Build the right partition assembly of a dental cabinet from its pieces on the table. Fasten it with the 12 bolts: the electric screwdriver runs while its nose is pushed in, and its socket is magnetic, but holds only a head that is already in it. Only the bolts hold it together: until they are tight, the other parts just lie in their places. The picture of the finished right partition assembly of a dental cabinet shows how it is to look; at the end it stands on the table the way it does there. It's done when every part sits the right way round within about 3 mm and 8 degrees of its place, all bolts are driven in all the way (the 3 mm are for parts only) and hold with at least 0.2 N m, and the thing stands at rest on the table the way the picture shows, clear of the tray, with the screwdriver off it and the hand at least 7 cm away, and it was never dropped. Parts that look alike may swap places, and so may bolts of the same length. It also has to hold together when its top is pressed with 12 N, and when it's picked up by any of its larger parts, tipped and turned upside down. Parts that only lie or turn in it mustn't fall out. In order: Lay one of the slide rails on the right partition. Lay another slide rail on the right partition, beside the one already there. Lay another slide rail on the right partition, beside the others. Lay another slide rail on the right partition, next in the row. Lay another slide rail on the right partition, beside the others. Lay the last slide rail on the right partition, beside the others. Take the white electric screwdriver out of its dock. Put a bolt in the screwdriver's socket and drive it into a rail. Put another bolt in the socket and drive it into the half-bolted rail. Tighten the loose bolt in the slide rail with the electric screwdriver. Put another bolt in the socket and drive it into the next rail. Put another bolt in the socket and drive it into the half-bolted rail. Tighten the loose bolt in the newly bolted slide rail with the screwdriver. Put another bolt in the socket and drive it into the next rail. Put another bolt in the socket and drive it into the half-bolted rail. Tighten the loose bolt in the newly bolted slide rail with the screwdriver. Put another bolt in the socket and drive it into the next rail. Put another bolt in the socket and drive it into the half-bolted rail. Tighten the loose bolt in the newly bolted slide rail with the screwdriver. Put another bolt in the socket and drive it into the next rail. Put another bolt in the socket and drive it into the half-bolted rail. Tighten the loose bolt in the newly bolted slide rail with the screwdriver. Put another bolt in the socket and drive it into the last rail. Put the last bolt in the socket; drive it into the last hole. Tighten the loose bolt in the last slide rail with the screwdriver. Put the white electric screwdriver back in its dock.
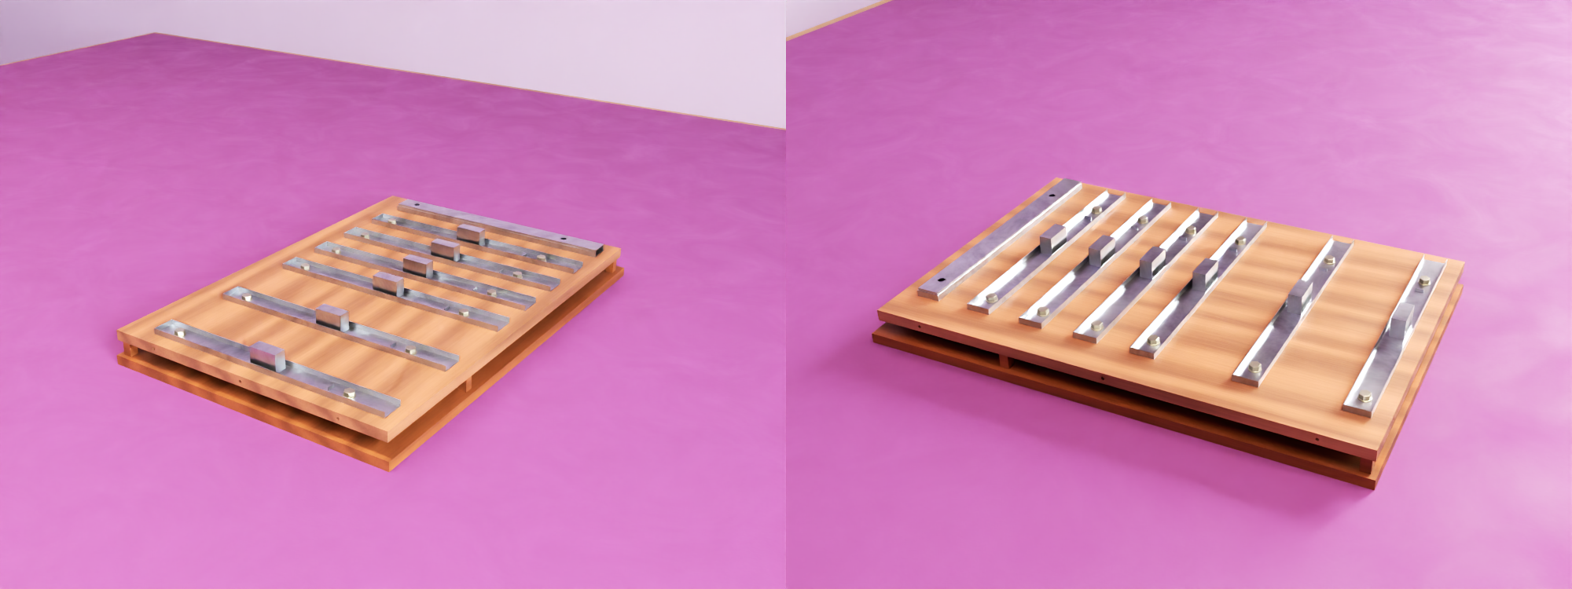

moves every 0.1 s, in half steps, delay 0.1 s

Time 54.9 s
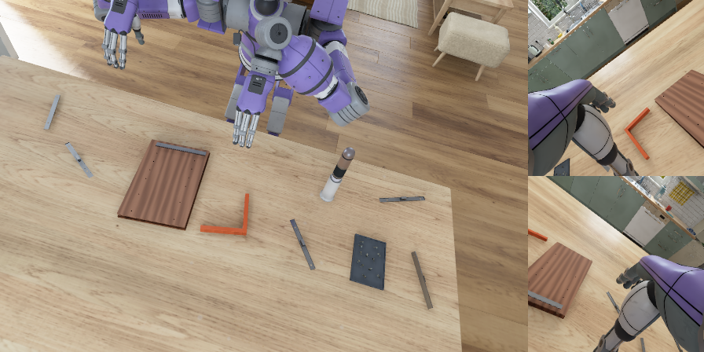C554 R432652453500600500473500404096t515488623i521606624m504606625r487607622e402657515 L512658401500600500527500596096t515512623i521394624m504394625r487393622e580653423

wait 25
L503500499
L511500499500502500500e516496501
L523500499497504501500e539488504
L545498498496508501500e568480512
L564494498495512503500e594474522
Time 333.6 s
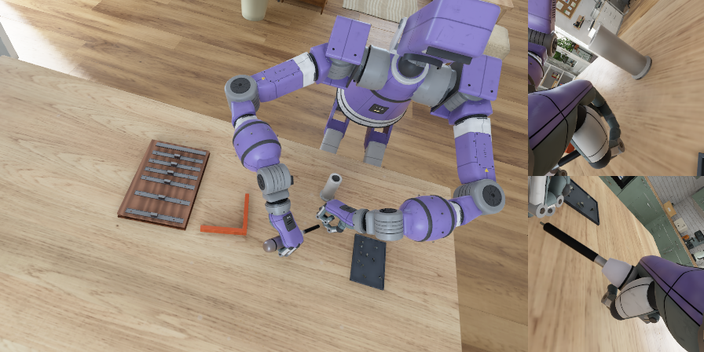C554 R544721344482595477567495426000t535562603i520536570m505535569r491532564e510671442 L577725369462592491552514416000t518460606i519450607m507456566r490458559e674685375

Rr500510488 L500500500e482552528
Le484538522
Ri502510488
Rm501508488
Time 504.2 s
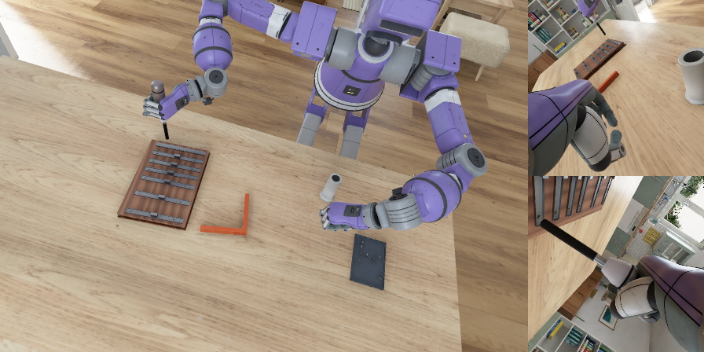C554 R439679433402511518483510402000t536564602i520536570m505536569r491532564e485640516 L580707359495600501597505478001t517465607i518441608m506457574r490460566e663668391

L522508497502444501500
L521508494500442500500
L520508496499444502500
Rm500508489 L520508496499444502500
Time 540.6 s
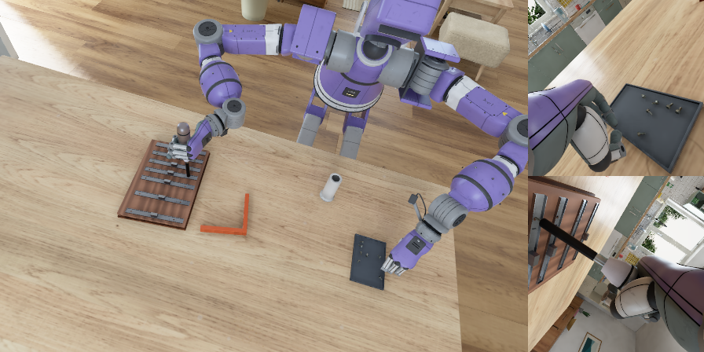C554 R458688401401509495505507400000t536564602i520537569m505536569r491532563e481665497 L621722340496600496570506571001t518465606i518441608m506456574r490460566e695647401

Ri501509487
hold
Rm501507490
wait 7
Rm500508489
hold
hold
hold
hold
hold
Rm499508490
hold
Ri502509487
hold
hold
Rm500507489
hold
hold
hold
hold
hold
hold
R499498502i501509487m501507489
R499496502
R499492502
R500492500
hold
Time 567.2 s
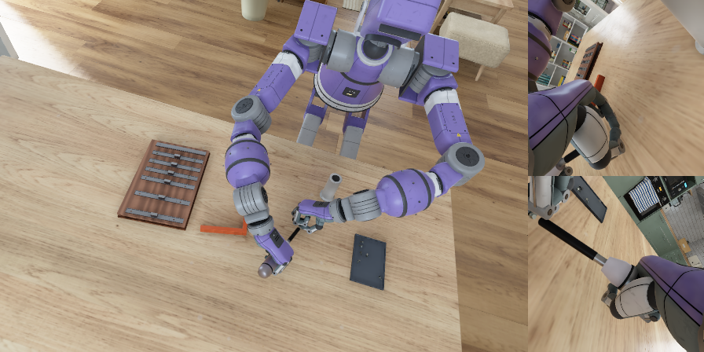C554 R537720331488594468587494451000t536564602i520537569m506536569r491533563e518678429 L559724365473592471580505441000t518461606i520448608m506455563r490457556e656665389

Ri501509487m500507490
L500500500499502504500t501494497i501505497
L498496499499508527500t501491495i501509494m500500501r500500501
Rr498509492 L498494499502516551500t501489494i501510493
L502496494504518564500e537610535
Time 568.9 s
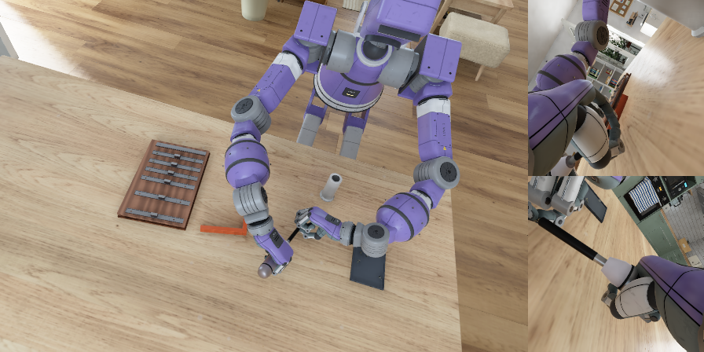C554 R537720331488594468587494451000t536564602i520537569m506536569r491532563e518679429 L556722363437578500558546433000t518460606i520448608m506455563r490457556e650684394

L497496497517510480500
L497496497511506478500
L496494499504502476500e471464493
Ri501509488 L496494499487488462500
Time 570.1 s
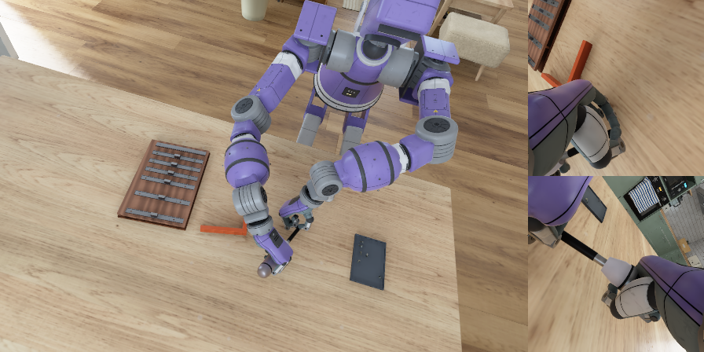C554 R537720331488594468587494451000t536564602i520537569m506536569r491532563e518678429 L558721362532584457582453469000t519460606i520449608m506455563r490457555e628646392

L501500498498500499500
hold
hold
hold
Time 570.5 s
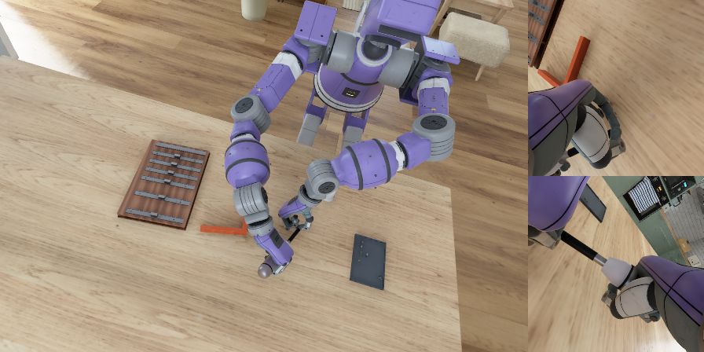C554 R537720331488594468587494450000t536564602i520537569m506536569r491532563e517678429 L558721362533584457582452469000t519460606i520449608m506455563r490457555e627645392

L499500502503502503500t501491495i501508495
R501500503 L501500503504504508500t500493496i500507496
L503502503504504508500t501494497i501506497
Rm499507490 L504504506t500495497i501505497
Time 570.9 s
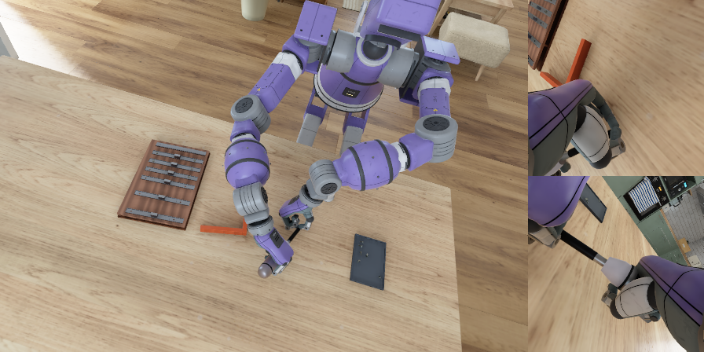C554 R537720331488594468587494451000t536564602i520537569m506536569r491532563e517678429 L558722362529586458583456467000t519461607i519449608m506455562r490457555e630646391

L503506509503502503500i501504498
Ri501509487 L506508513506504508500t500496498
L512508515513514523500m500500501r500500501e556516485
L515506513521526545500
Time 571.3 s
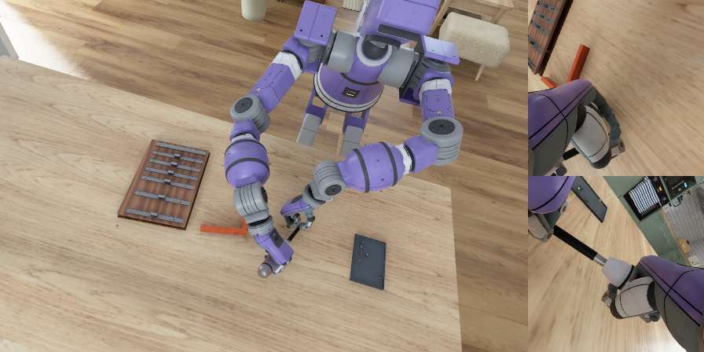C554 R537720332488594468587494451000t536564602i520537569m505536569r491533563e517679430 L559723365519590461585465461000t518460606i520449608m506455563r490457556e636648390

Rr498509492 L513506511526534561500m500500502r500500502
Rm500507490 L513504506527536572500
L512504502519526557500t499497499r500501501
L507502498508512528500m500501501r500501501e530546510
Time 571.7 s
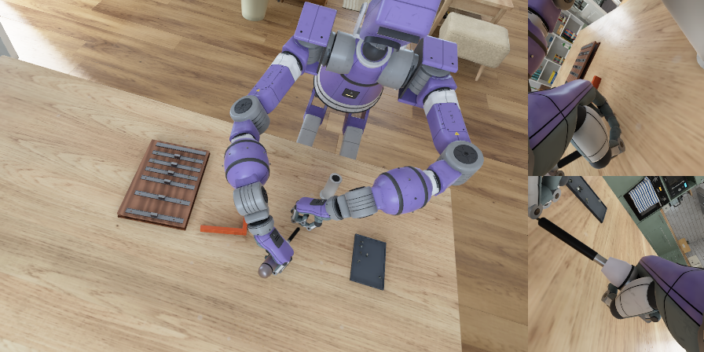C554 R537720331488594468587494451000t536564602i520537569m505536569r490532563e517679429 L560724367471593478579510439000t518460606i520449608m506455564r490457557e657668389

hold
Rm501507489r500510492 Lt500497498m500500501
Lm500500501
hold
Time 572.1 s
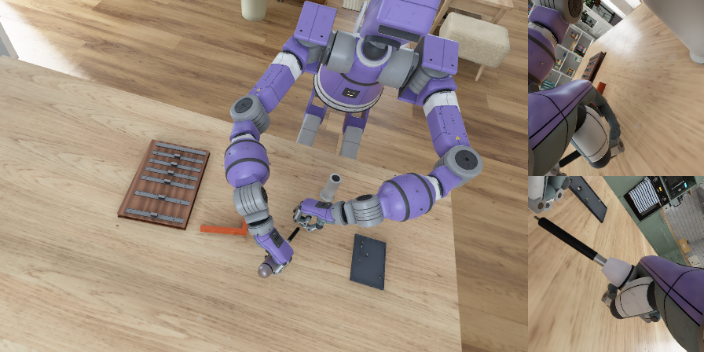C554 R537721332488594468587494451000t536564602i520537569m506536568r491532563e517678429 L560724367467592479577513438000t518460606i520450607m506456565r490458558e658669389

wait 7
Rm500507490
hold
Lr500500501
hold
hold
hold
hold
Rm499508490
Ri501508486
hold
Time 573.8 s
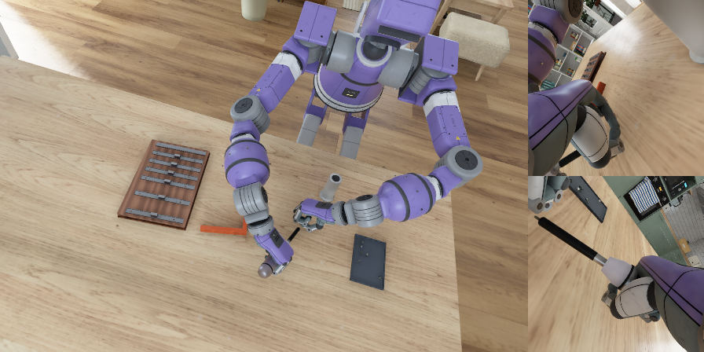C554 R537720332488594468587494451000t536564602i520537569m505536569r491533563e517678429 L560724367468592479577513438000t518460606i520450607m506456566r490458559e658669389

hold
Rr498509492
hold
hold
Rm500507490
Ri502509487
Rm501508490r500510493
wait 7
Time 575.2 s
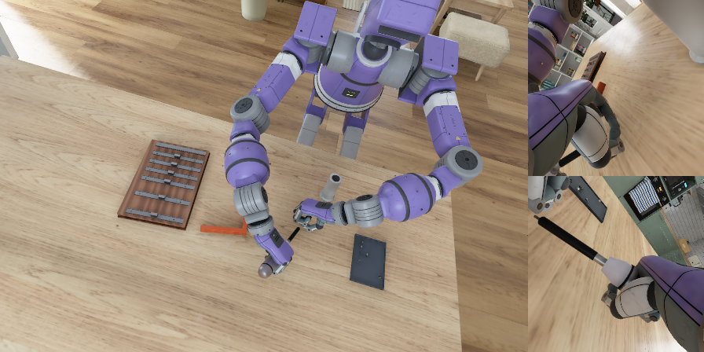C554 R537720332488594468587494451000t536564602i520537569m506536569r491533563e517678429 L560724367468592479577513438000t518460606i520450607m506456566r490458559e658669389

Ri501509487
Rr499509492
Rm500507490
R500496500 L503498499
R499496497 L505492497
R493492496 L513482494503502499500t500498499i500501499m500500501
R484486497499502502500 L523468489504502495500t500501499i499497499m500500502r500501503
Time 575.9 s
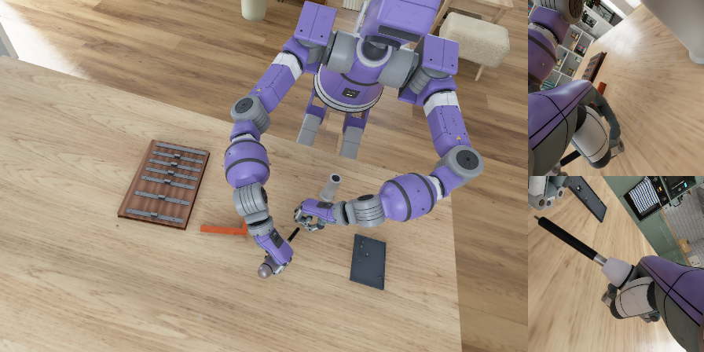C554 R536720331488594468587494451000t536564602i520537569m506536569r491532563e517678429 L561722366468592480577513438000t518460606i520450607m506456566r490458559e658668389

R470478503497506503500 L539462479507504492500t500504500i499493500m500499504r500501505
R454470512492510506500 L552462469510504489500t500505501i499492501m500500504r500501506
R442464523489512507500 L564472458511504485500t500504501e505474497
R432458534488516511500m499507490 L574482455512504483500m500500502
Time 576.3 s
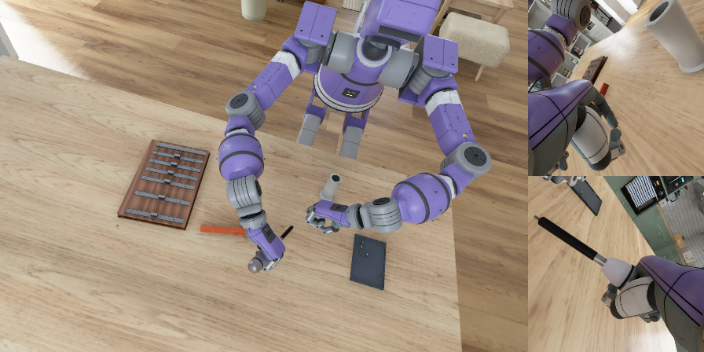C554 R527714333482591464584495445000t536564602i520537569m506536569r491532563e510677434 L572715360475596486576511437000t518464607i519442608m506456570r490459565e661663389

R425458543487518513500 L578494454514506484500t500501500m500500502
R420460551485520512500 L581498453514506484500m500500502
R422464550487520513500e443488570 L575506457512504483500m500500502e475490498
R421468548489520515500 L572516461512504483500m500500502
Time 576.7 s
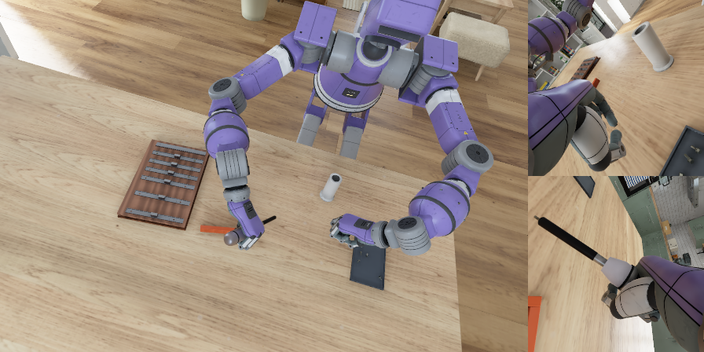C554 R509706343467585458575496434000t536564602i520537569m505536569r491532563e496676449 L589715351486599497575509435001t518465607i518441608m506456572r490459565e659662389

R426470547489520515500m500507490 L561526468509504484500
R422476552489522515500 L551534473509504486500
R423474555488522517500 L534528480506502489500
R420476556488522517500 L518522489
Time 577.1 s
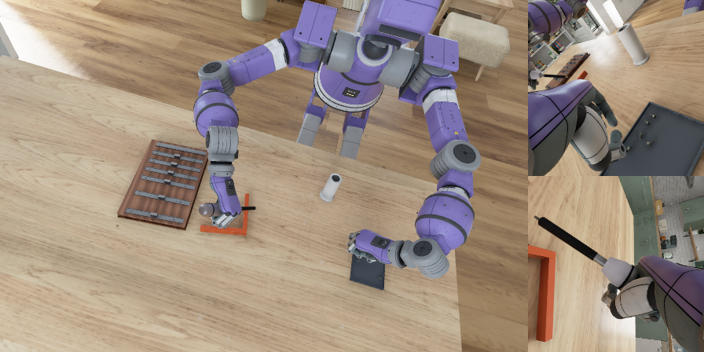C554 R492700354451576457564498423000t536564602i520537569m505536568r491532563e488674464 L601720345494600504574507433001t518465607i518441608m506456574r490459565e649664389

R422476557489522520500 L510514495
R429476557491522520500m501507490 L504504499501502498500
R428476558491524520500
R428478558491524520500
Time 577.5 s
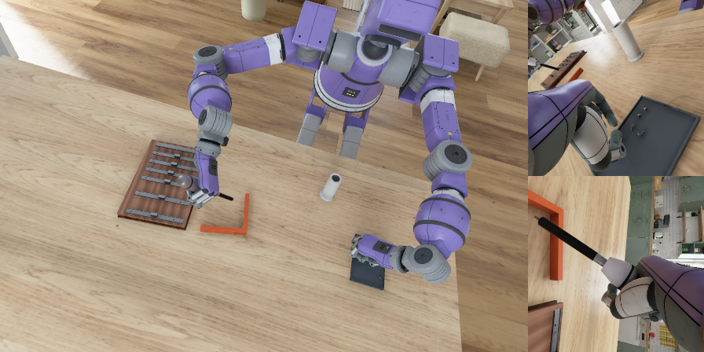C554 R475695366434564461551500414000t536564602i520537569m506536568r491532563e484671478 L602722344495600505574506433001t518465607i518441608m506456574r490459565e646664389

R427474560492526523500
R432474560494526523500
R431476562494526523500
R433476562496528526500i501509488
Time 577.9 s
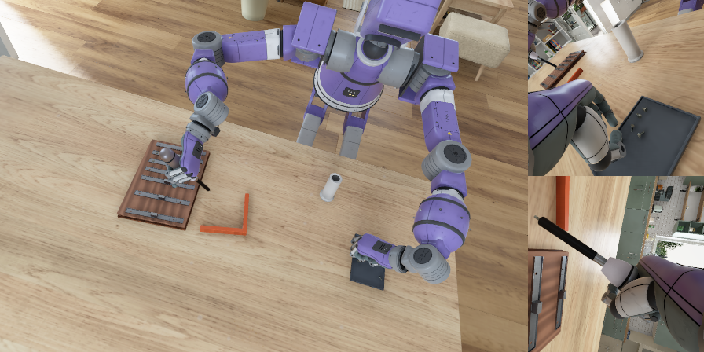C554 R457688382415546474530502405000t536564602i520537569m506536568r491532563e482667489 L602722344496600504574506433001t518465607i518441608m506456574r490459565e646664389

R432478560498528527500
R430480559498530527500m500507490
R429484561499532529500
R430492559502532532500
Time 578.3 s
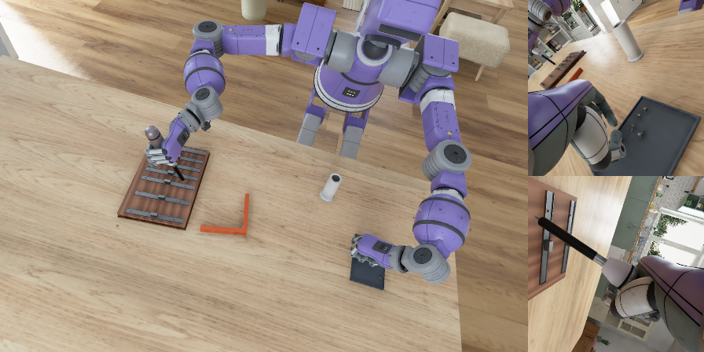C554 R443684393405529491511505401000t536564602i520537569m506536568r491532563e481663496 L602722344496600504574506433001t518465607i518441608m506456574r490459565e646664389

R434500554503530528500
R441506546503528524500m499507490
R459506535502522520500e499504496
R476506522503514511500i502509488
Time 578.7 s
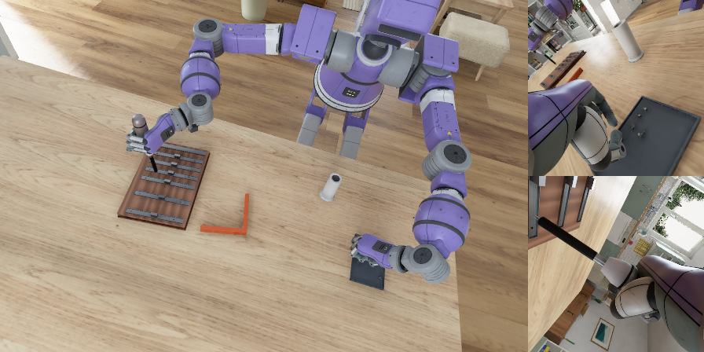C554 R430684405401509511489506401000t536564602i520537569m505536568r491532563e481664497 L602722344496600504574506433001t518465607i518441608m506456574r490459565e647665389

R487502508503506505500
hold
hold
hold
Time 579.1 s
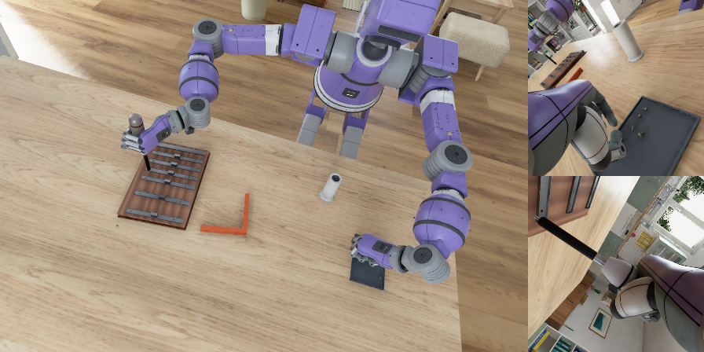C554 R429684405401507513487507401000t536564602i520537569m505536568r491532563e481664496 L602722344496600504574506433001t518465607i518441608m506456574r490459565e647665389

R502498501m500508490
hold
Ri501509488
hold
Rr499510493
hold
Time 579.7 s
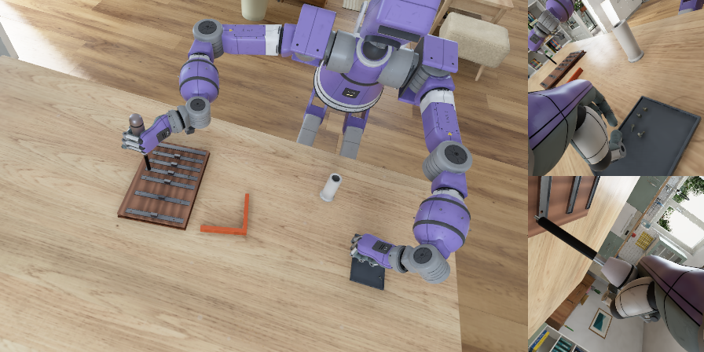C554 R429684405401507513488507401000t536564602i520537569m505536568r491533563e481664496 L602722344496600504574506433001t518465607i518441608m506456574r490459565e647665389

hold
Rm501507490
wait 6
Rm500508490
Rr499509492
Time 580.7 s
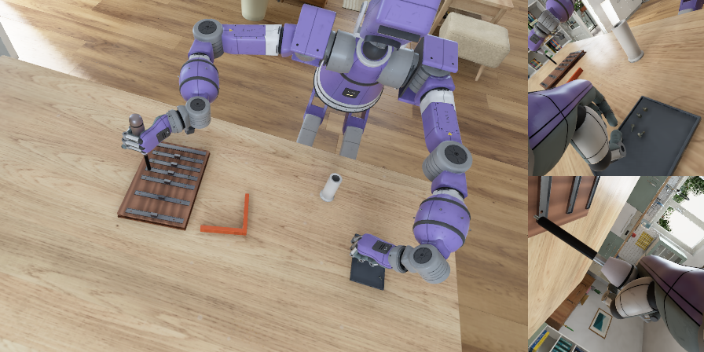C554 R429684405401507513488507401000t536564602i520537569m506536568r491533563e481664496 L602722344496600504574506433001t518465607i518441608m506456574r490459565e647665389

hold
hold
hold
Rm499507490
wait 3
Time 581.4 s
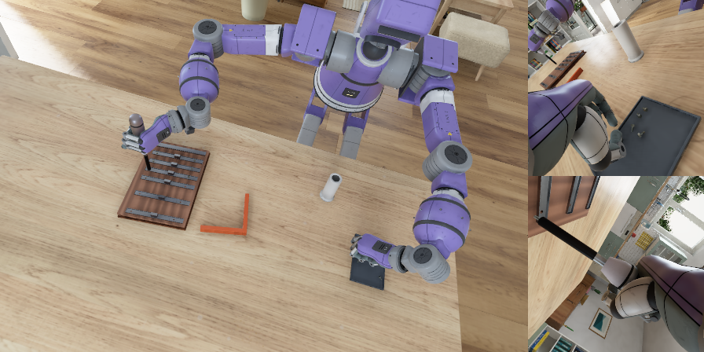C554 R429684405401507513488507401000t536564602i520537569m505536568r491533563e481664496 L602722344496600504574506433001t518465607i518441608m506456574r490459565e647665389

hold
Ri501509487
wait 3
R498502506499502497500m500508491
R496506513
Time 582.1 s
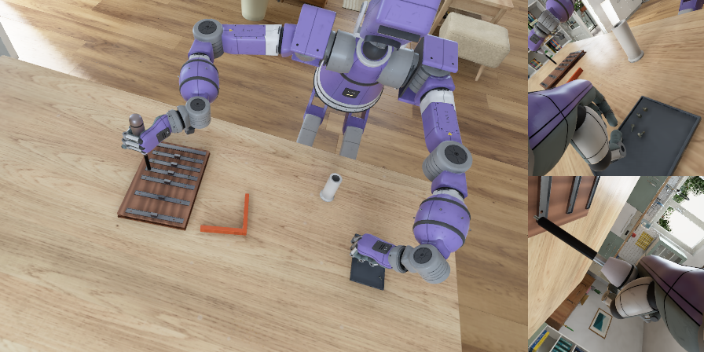C554 R429685406401508514487507401000t536564602i520537569m505536568r491533563e481664496 L602722344496600504574506433001t518465607i518441608m506456574r490459565e647665389

R496508520
R496510518m501507490 L500500500
R496508511
hold
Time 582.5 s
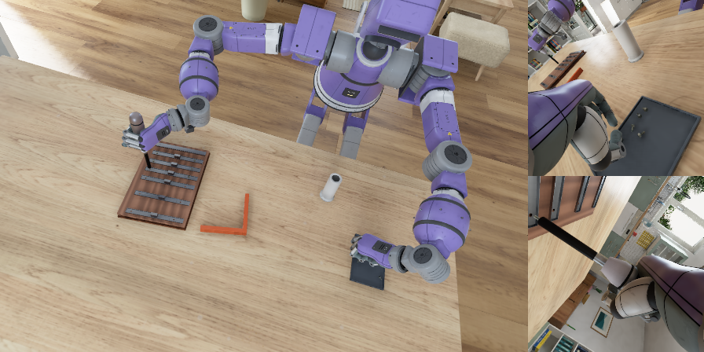C554 R428687409401508514487507401000t536564602i520537569m506536568r491533563e481662499 L602722344496600504574506433001t518465607i518441608m506456574r490459565e647665389

hold
hold
Ri502509487
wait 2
Rm500508490
R502500501
R502502501
Rm499507490
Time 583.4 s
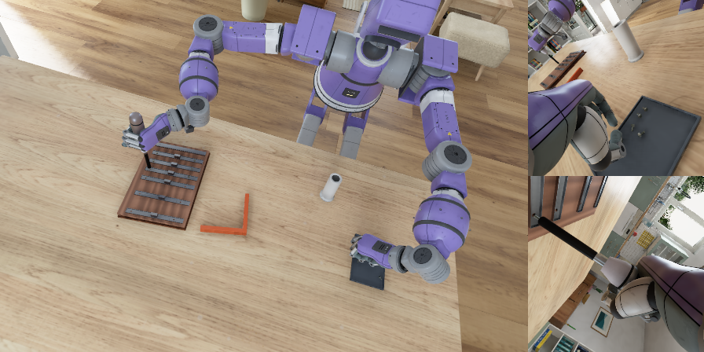C554 R428687409401508514487507401000t536564602i520537569m506536568r491533563e481662499 L602722344496600504574506433001t518465607i518441608m506456574r490459565e647665389

R500504500
R501504498
R501504498
hold
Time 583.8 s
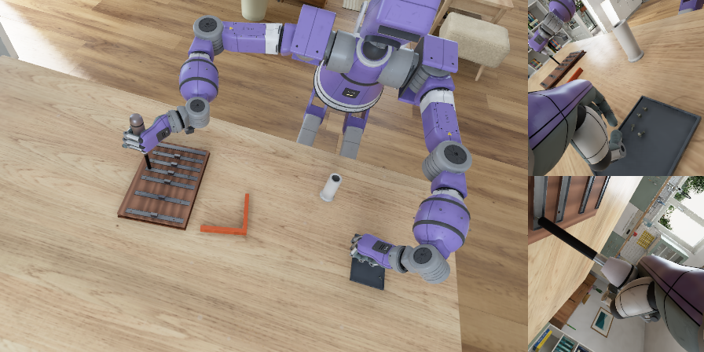C554 R428688409401508514487507401000t536564602i520537569m505536568r491533563e481663498 L602722344496600504574506433001t518465607i518441608m506456574r490459565e647665389

R500500500
R502500501
R502502501
Ri501509487
R500502500
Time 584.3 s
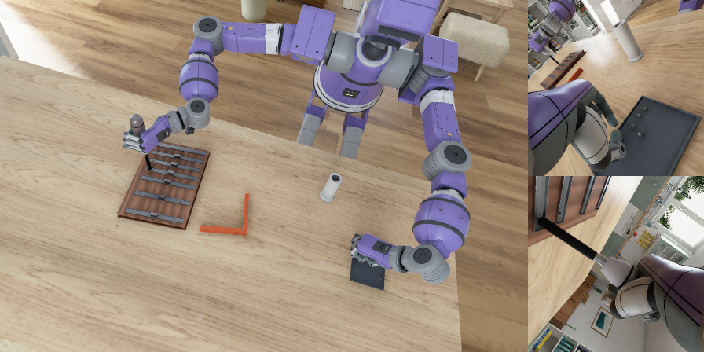C554 R428688409401508514487507401000t536564602i520537569m505536568r491533563e481663498 L602722344496600504574506433001t518465607i518441608m506456574r490459565e647665389

R500504500m500508490
R500498500
Rr500510493
hold
Rm501508491
R500500500
hold
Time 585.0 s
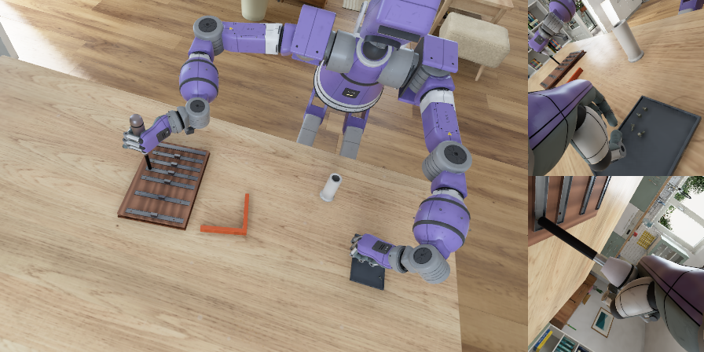C554 R428688409401508514487507401000t536564602i520537569m506536569r491533563e481663498 L602722344496600504574506433001t518465607i518441608m506456574r490459565e647665389

hold
Rm500507490r499509492
R500502500
R497504501
hold
R497506501
R497508501
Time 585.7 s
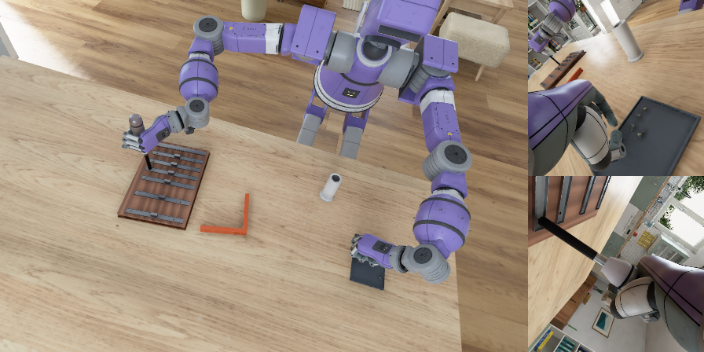C554 R428689409401509514487507401000t536564602i520537569m506536568r491533563e481663499 L602722344496600504574506433001t518465607i518441608m506456574r490459565e647665389

R498510499i501509488
hold
R500508500m499507490
Rr499509492
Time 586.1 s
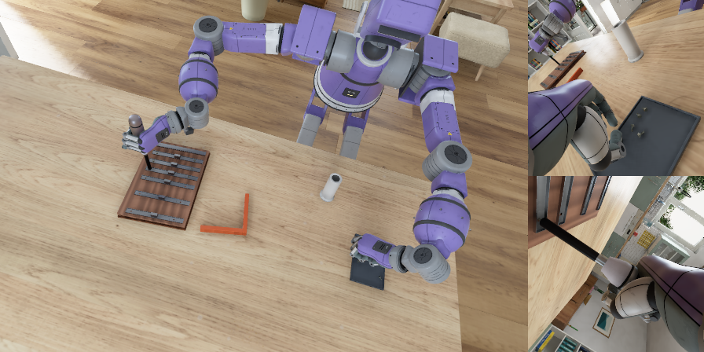C554 R428689409401510514487506401000t536564602i520537569m506536568r491533563e481663498 L602722344496600504574506433001t518465607i518441608m506456574r490459565e647665389

hold
hold
hold
Rm500507490
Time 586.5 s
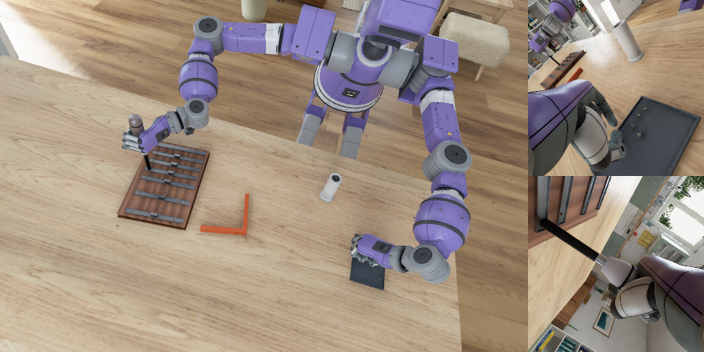C554 R428689409401509514487506401000t535564602i520537569m505536568r491533563e481663498 L602722344496600504574506433001t518465607i518441608m506456574r490459565e647665389

hold
R500508500
hold
hold
